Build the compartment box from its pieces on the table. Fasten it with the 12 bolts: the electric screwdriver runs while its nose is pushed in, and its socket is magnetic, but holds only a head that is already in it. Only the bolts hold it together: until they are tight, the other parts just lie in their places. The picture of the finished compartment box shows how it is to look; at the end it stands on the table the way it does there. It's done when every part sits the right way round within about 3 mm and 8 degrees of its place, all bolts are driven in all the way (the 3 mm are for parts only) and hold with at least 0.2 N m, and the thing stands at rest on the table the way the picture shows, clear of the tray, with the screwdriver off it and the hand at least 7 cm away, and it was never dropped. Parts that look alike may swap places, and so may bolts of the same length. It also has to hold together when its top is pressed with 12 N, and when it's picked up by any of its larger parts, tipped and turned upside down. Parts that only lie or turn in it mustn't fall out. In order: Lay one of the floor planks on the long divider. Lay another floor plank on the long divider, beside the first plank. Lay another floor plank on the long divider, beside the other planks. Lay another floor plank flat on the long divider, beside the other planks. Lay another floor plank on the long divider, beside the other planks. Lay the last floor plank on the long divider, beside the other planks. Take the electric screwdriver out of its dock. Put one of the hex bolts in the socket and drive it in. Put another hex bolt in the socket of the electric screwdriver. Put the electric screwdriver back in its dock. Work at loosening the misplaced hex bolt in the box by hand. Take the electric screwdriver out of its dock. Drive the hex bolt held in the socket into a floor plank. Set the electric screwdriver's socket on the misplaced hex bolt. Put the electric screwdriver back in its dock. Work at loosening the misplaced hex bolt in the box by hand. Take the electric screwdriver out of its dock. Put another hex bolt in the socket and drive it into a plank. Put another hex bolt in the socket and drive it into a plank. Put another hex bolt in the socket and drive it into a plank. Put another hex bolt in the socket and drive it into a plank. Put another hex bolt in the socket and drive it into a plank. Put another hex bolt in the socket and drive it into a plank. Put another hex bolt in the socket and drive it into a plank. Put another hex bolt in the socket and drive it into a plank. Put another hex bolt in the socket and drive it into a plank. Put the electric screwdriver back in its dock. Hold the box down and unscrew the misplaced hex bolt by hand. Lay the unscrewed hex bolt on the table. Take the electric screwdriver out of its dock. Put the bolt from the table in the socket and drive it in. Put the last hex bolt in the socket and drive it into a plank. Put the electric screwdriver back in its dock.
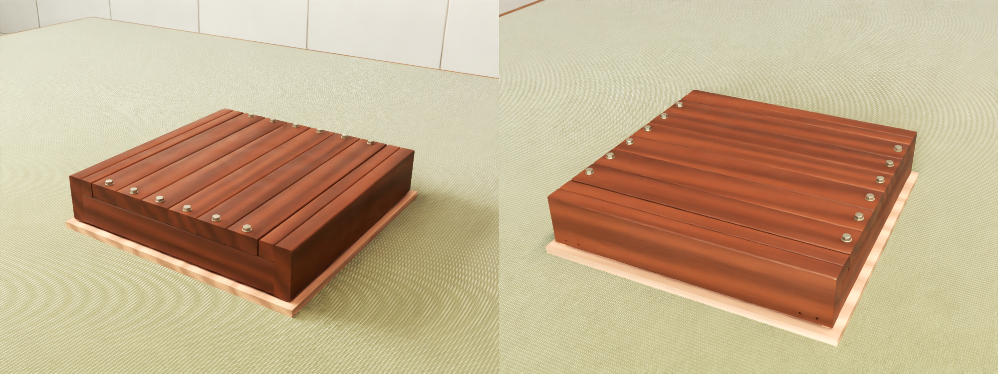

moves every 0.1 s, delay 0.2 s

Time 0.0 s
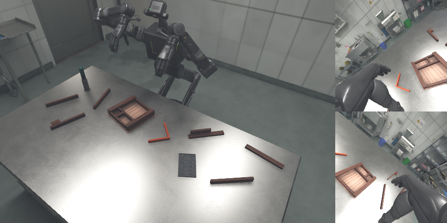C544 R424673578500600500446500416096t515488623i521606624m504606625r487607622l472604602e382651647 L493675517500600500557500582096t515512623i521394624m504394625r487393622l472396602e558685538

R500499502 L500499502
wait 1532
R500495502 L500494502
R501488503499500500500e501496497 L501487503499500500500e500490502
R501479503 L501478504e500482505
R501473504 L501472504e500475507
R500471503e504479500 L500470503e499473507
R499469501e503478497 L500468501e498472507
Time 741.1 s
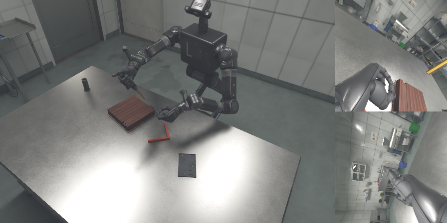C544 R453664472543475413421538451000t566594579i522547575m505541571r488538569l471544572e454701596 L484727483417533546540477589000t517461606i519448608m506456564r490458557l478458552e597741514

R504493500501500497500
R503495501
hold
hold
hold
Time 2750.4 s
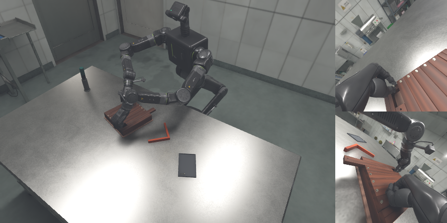C544 R433759532500593464496464407000t534568598i521543563m505540564r490538559l478537555e418716648 L426755480500600500576500565000t511462626i521448626m506455569r490458561l478460556e520722514

Lt506490497
hold
Lt501500499i499499500
Lt501503499i500496500
Lt501504500i500495500
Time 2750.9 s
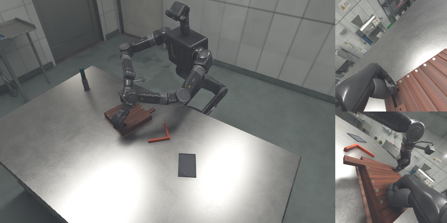C544 R433759532500593464496464407000t534568598i521543563m505540564r490538559l478537555e418716648 L426755480500600500576500565000t515463625i516447626m506455569r490458561l478460556e520723514

Lt498503500i501496500
Lt494501500i505499500
Lt490497500i508503500
Lt490494500i508505500
Lt496494499i504506499
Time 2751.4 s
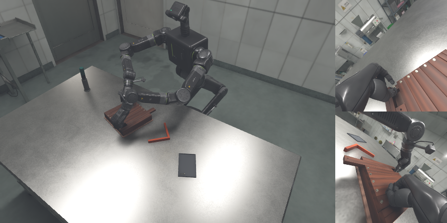C544 R433759532500593464496464407000t534568598i521543563m505540564r490538559l478537555e418716648 L426754480500600500576500565004t513467625i518442626m506455569r490458561l478460556e520722514

Lt502492499i499507499
Lt505490498i495510497
Rt498490509 Lt507490498i495512496
Lt507495499i497505498
Lt508495499
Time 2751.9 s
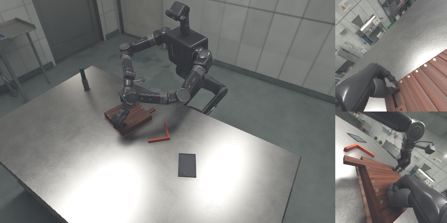C544 R433759532500593464496464407000t534568598i521543563m505540564r490538559l478537555e418716648 L426754479500600500576500565000t509460625i524449626m506455569r490458561l478460556e520722514

Li498505498
Lt508493498i498506498
Lt507492497i497507497
Lt507491497
hold
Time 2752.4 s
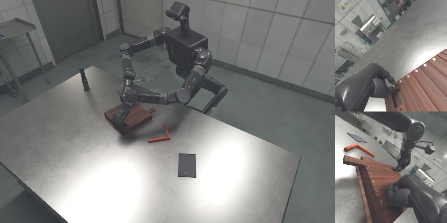C544 R433759532500593464496464407000t534568598i521543563m505540564r490538559l478537555e418716648 L426755480500600500576500565000t511462625i521448626m506455569r490458561l478460556e520722514

Rt497489509 Lt506490497
hold
Lt501502499i498497500
Lt500505499i498494500
Li499495500
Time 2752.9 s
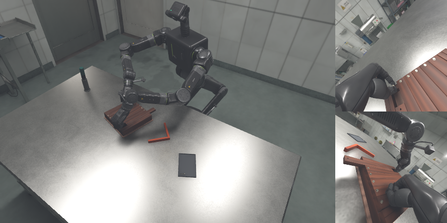C544 R433759532500593464496464407000t534568598i521543563m505540564r490538559l478537555e418716648 L426755479500600500576500565000t516463625i517447626m506455569r490458561l478460556e520723514

Rt498489509 Lt496502500i504497500
Lt492498500i508501500
Lt490495500i509504500
Lt493494500i506506500
Lt499493500i500507499
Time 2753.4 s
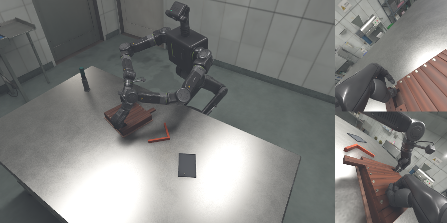C544 R433759532500593464496464407000t534568598i521543563m505540564r490538559l478537555e418716648 L426754480500600500576500565004t512467625i520442626m506455569r490458561l478460556e520722514

Lt504491499i496509498
Lt507490498i495512496
Lt508494499i497507498
hold
Li497505498
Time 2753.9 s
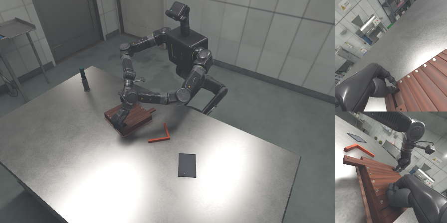C544 R433759532500593464496464407000t534568598i521543563m505540564r490538559l478537555e418716648 L426754480500600500576500565000t508460625i523450625m506455569r490458561l478460556e520722514

Lt507493498i497506497
Lt507492497i497506497
Li498507497
Lt506490496i498507497
Li499508497
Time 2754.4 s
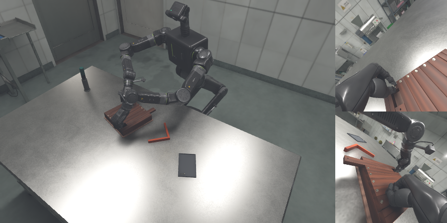C544 R433759532500593464496464407000t534568598i521543563m505540564r490538559l478537555e418716648 L426755480500600500576500565000t512462626i520448626m506455569r490458561l478460556e520723514

hold
Lt500501500i499498500
Lt500504500i499495500
Lt499504500i499495500
Lt497502500i502497500
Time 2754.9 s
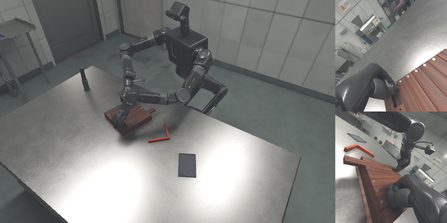C544 R433759532500593464496464407000t534568598i521543563m505540564r490538559l478537555e418716648 L426755480500600500576500565000t517463625i516446626m506455569r490458561l478460556e520723514

Lt493500500i506499500
Lt490497500i509503500
Lt491494500i508505500
Lt497493499i503506499
Lt503492498i498508498
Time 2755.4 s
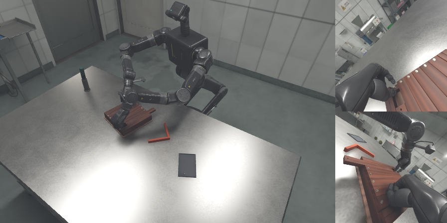C544 R433759532500593464496464407000t534568598i521543563m505540564r490538559l478537555e418716648 L426754479500600500576500565003t509466625i522443626m506455569r490458561l478460556e520722514

Rt498488509 Lt506490498i495511497
Lt508494499i495509498
hold
hold
L500499500t507493498i498506497
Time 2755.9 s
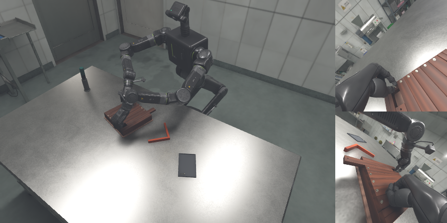C544 R433759532500593464496464407000t534568598i521543563m505540564r490538559l478537555e418716648 L426754480500600500576500565000t509460625i523449626m506455569r490458561l478460556e520722514

Lt506492497i497506497
Lt506491497
Lt506491497i498507497
Li499508497
Lt505490496
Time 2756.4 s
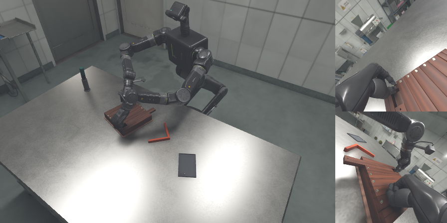C544 R433759532500593464496464407000t534568598i521543563m505540564r490538559l478537555e418716648 L426755480500600500576500565000t513463625i519447626m506455569r490458561l478460556e520723514

Lt501500499i499499500
Rt498489510 Lt500502499i499496500
Lt499504500i499495500
Lt498503500i500496500
Lt494501500i504498500
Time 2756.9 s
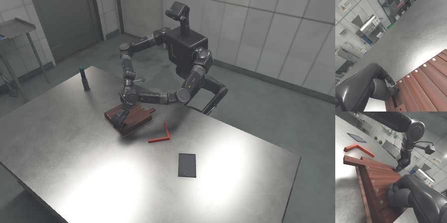C544 R433759532500593464496464407000t534568598i521543563m505540564r490538559l478537555e418716648 L426754480500600500576500565000t517465625i516445626m506455569r490458561l478460556e520722514

Lt490498500i508502500
Lt490495500i509505500
Lt494494500i505506500
Rt498489509 Lt501493499i500507499
Lt505490498i496510497
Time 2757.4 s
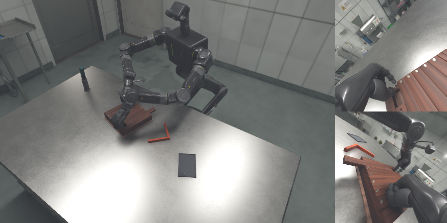C544 R433759532500593464496464407000t534568598i521543563m505540564r490538559l478537555e418716648 L426754480500600500576500565001t508465625i524444626m506455569r490458561l478460556e520722514

Lt507490498i495511496
Lt507495499i496505498
hold
Lt508494499
Lt507493498i498506498
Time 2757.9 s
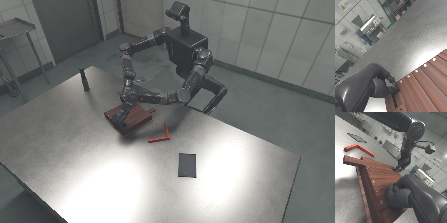C544 R433759532500593464496464407000t534568598i521543563m505540564r490538559l478537555e418716648 L426754480500600500576500565000t509460625i522449625m506455569r490458561l478460556e520722514

Lt507492497i498507497
Lt507491497i498508497
Rt499489509 Lt506491497
hold
hold
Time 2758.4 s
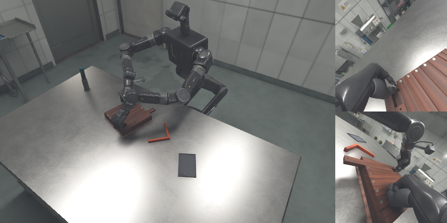C544 R433759532500593464496464407000t534568598i521543563m505540564r490538559l478537555e418716648 L426755480500600500576500565000t513463625i519447626m506455569r490458561l478460556e520723514

Lt501501500i498498500
Lt501504500i498495500
Lt501504499
Lt497502499i503497499
Lt492500500i507500500
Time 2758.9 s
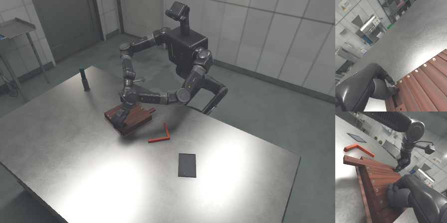C544 R433759532500593464496464407000t534568598i521543563m505540564r490538559l478537555e418716648 L426754480500600500576500565000t515464625i516445626m506455569r490458561l478460556e520722514

Lt490496500i509503500
Rt498489509 Lt492494500i507505500
Lt498493499i502506499
Lt503492499i497508498
Lt506490498i494511497
